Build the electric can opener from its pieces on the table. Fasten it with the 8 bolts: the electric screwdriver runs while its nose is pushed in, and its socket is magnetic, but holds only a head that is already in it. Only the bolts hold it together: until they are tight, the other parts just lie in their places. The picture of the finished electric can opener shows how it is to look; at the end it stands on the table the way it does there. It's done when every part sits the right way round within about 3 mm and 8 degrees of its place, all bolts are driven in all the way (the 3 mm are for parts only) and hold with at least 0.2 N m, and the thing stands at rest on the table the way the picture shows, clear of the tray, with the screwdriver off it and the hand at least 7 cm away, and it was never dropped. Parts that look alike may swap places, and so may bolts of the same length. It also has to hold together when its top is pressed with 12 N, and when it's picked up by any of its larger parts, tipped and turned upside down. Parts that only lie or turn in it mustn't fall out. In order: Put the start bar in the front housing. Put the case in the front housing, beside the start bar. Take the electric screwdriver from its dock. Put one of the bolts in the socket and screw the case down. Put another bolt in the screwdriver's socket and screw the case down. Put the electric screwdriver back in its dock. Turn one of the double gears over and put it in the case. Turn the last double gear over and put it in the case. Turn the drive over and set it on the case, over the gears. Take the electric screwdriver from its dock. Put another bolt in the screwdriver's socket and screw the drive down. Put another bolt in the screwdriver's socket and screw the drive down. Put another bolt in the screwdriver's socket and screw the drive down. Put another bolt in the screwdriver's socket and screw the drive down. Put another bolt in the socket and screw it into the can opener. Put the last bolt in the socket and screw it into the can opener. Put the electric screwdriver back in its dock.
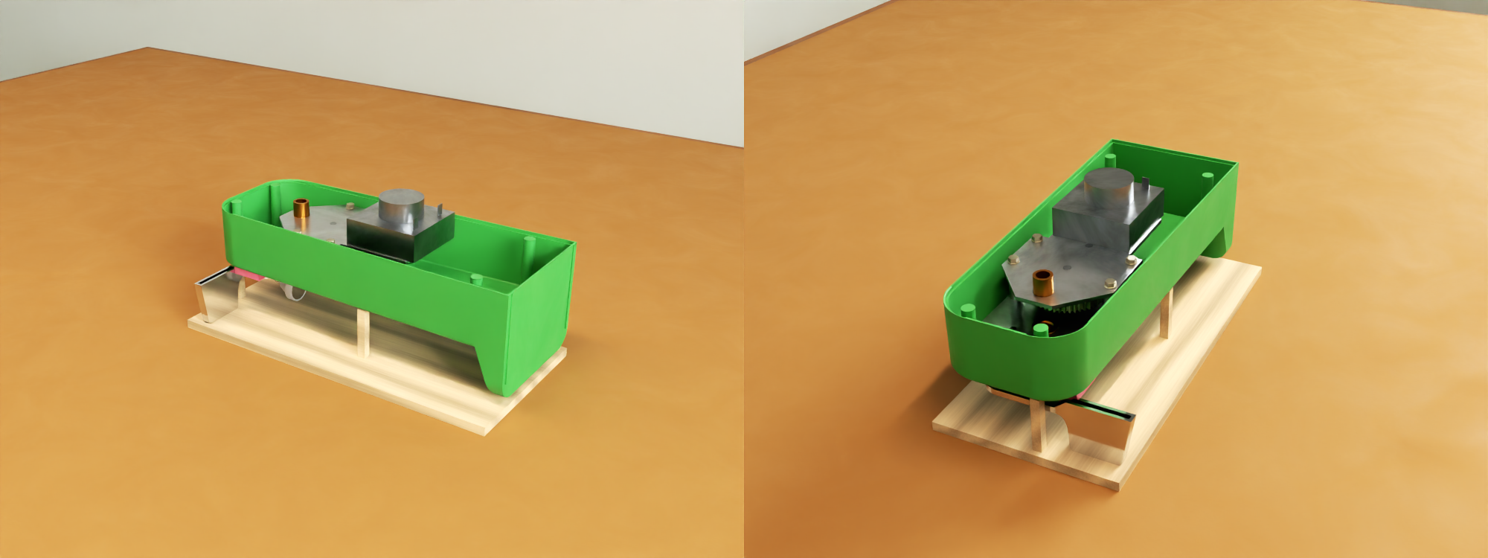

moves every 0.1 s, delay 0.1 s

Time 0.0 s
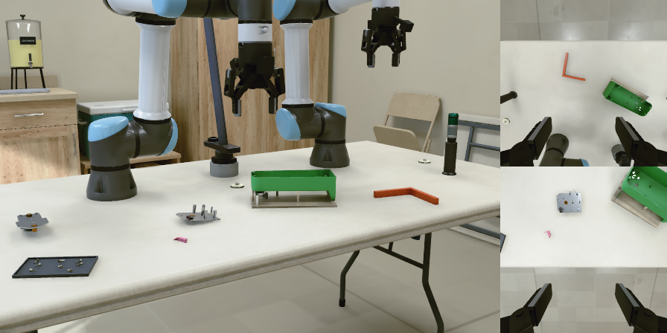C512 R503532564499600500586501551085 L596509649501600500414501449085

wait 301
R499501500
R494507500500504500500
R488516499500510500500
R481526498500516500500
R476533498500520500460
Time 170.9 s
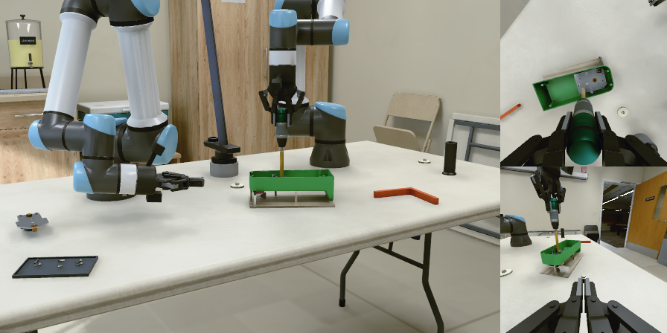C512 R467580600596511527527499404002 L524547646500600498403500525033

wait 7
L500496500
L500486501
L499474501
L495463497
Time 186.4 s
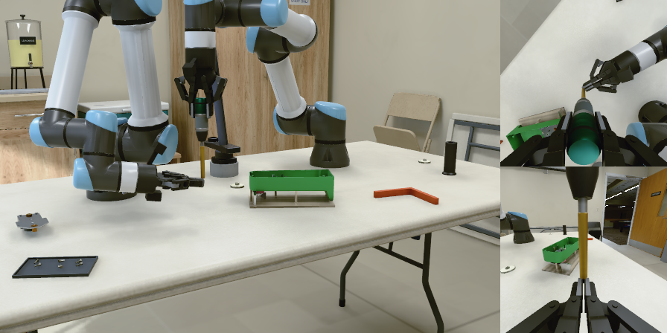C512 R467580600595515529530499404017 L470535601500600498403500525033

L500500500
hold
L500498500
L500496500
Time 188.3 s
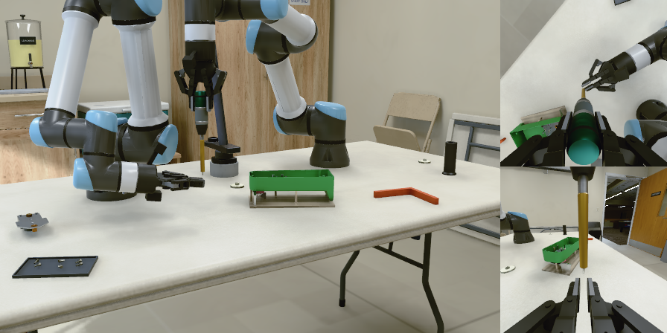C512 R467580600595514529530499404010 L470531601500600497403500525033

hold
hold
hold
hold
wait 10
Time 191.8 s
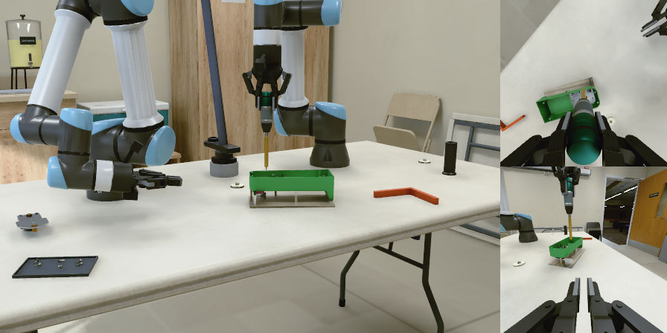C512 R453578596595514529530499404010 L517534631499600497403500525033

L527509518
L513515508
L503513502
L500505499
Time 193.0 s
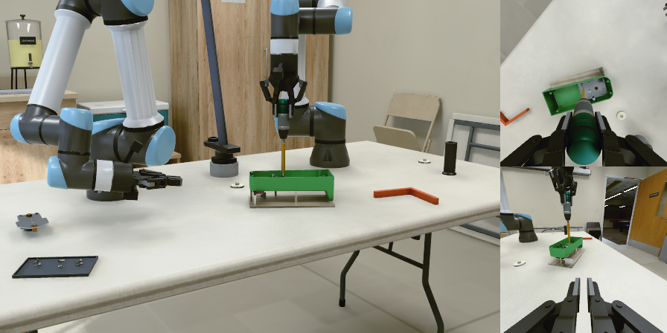C512 R453578596595514529530499404010 L524540636500600498403500525033

hold
hold
hold
hold
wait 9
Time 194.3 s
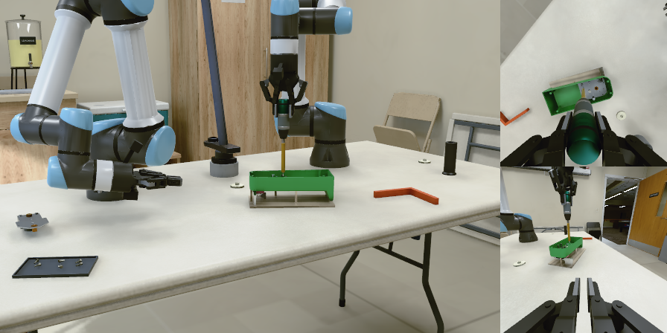C512 R453578596595514529530499404010 L524540636500600498403500525033

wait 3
L500503500
L500509501
L500512501
L500512500
L500510500
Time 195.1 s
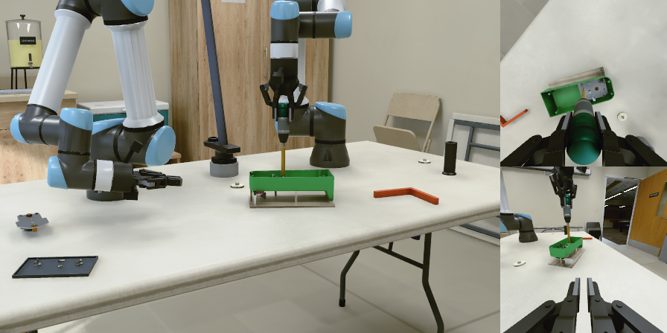C512 R453578596595514529530499404010 L524544637500600498403500525033

L500507500
L500503500
L500502500
L500502500
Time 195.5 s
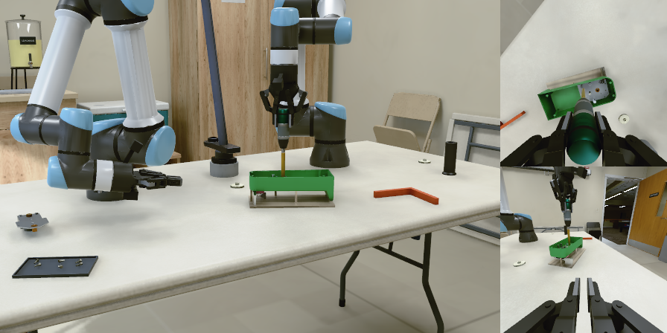C512 R453578596595515529530499404010 L524547637500600498403500525033

hold
L500500500
hold
hold
hold
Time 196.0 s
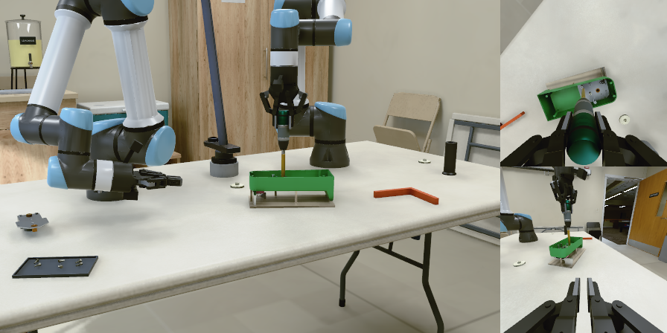C512 R453578596595514529530499404010 L524548637500600498403501525033

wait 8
L500500500
L500502501
L500504500
L500504500
L500504500
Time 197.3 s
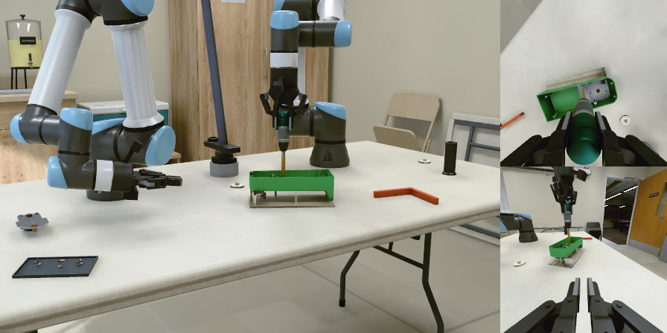C512 R453578596595514529530499404010 L524549636500600498403501525033

L500506500
L500506500
hold
hold
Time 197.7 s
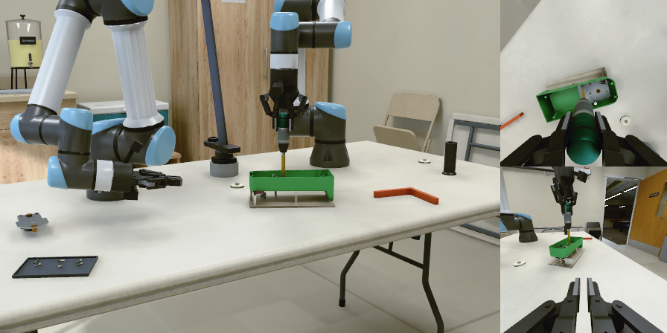C512 R453578596595515529530499404010 L524550636500600498403501525033

L500505501
hold
hold
hold
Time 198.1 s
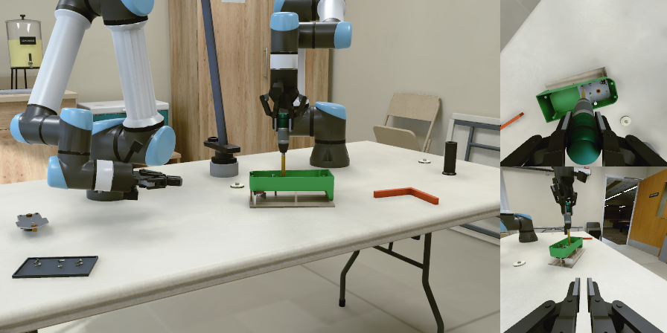C512 R453578596595514529530499404010 L524550637500600497403501525033

L500504500
hold
L500505500
hold
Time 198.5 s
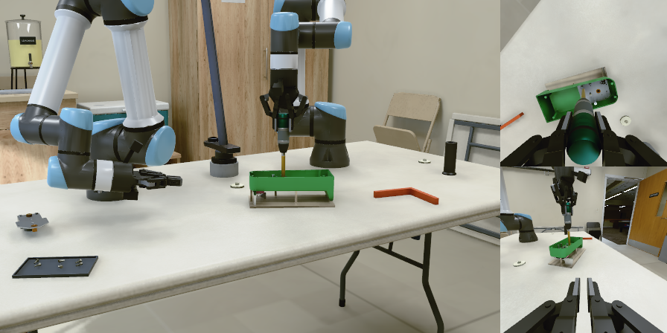C512 R453578596595514529530499404010 L524550636500600498403501525033

hold
L500504501
L500505501
hold
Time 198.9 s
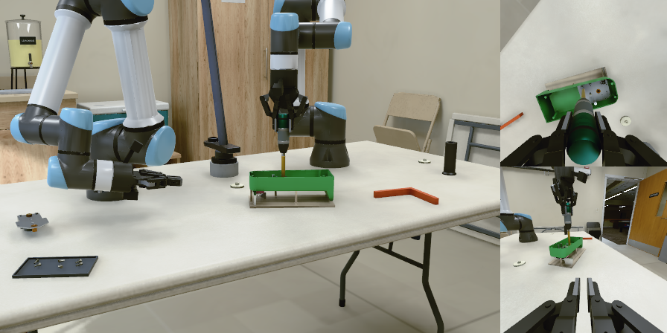C512 R453578596595514529530499404010 L524550636500600498403501525033

hold
hold
hold
hold
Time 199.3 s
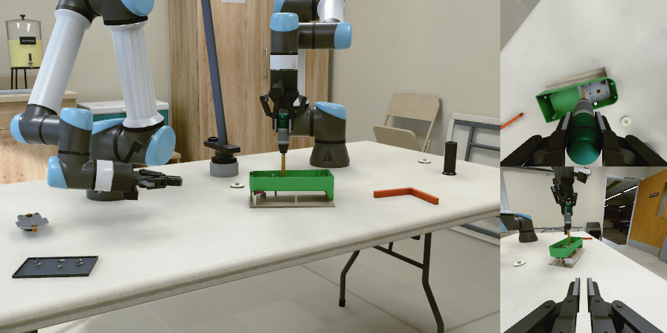C512 R453578596595514529530499404010 L524550636500600498403501525033

hold
L500505500
hold
hold
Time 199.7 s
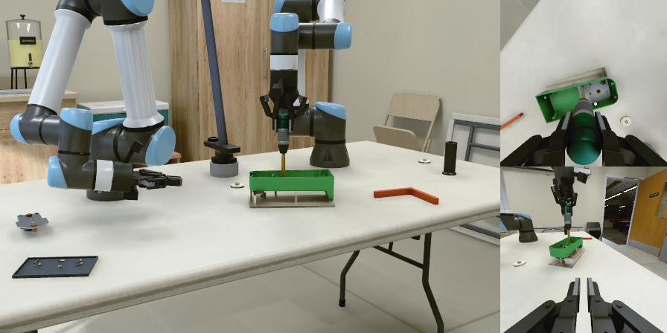C512 R453578596595514529530499404010 L524550636500600498403501525033

L500505501
hold
hold
hold
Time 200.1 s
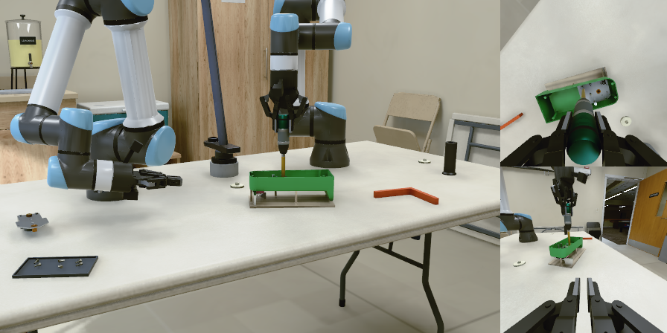C512 R453578596595514529530499404010 L524550636500600498403501525033

hold
hold
hold
hold
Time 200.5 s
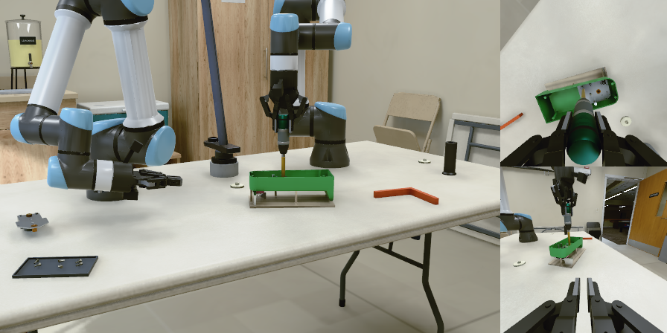C512 R453578596595514529530499404010 L524551636500600498403501525033

hold
hold
hold
L500502500
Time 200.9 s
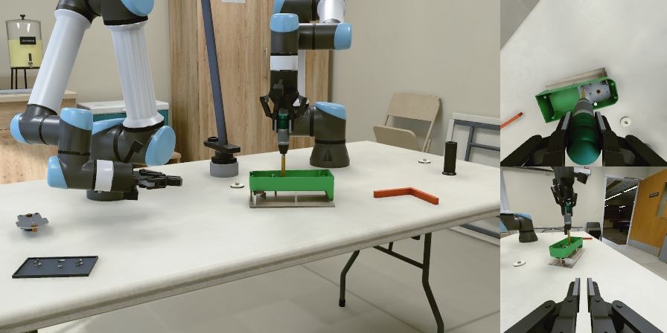C512 R453578596595514529530499404010 L524551636500600498403501525033

L500499500
L500498500
hold
hold
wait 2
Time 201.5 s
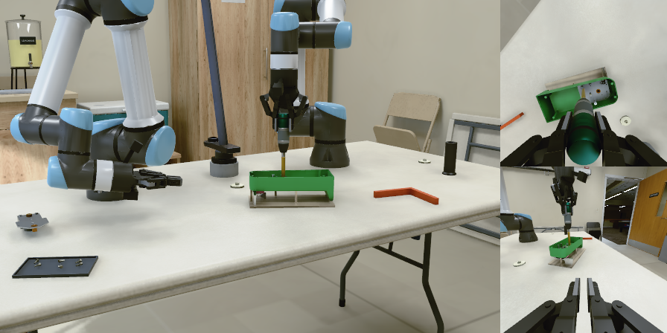C512 R453578596595514529530499404010 L524550636500600498403501525033

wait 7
L500499500
L500498501
L500497501
L500496500
L500494500
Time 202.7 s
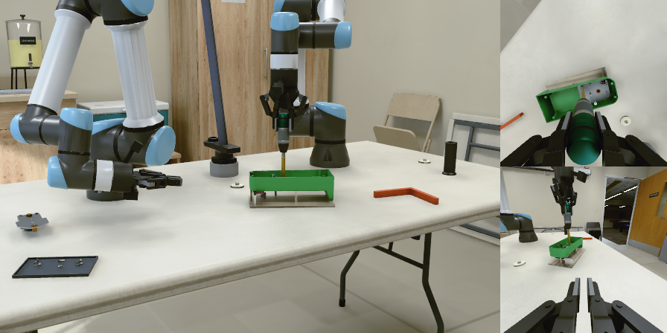C512 R453578596595514529530499404010 L524549637500600497403501525033

L499493500
L499494500
hold
hold
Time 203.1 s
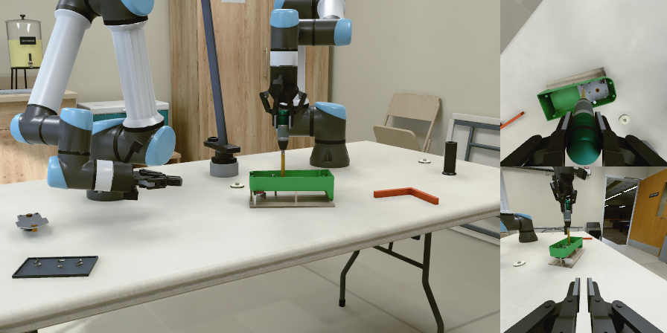C512 R453578596595514529530499404010 L524547637500600498403501525033

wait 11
L500497500
L500488500
L502477500
L506466503500498500500
